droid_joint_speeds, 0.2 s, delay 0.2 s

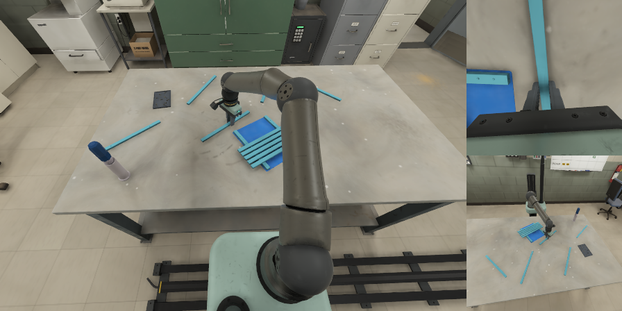R joints 7 62 40 69 -39 63 -95, 676 149 12, 0 0 -100, 77 64 0, 16. Torso joints 430. Base. Camera 5 149 670, 57 -1 -82, -2 -100 0

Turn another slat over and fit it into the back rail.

[0.19, -0.22, 0.05, 0.19, 0.07, 0.04, -0.07, 1.00, 0.000, 0.000, 0.000, 0.00]
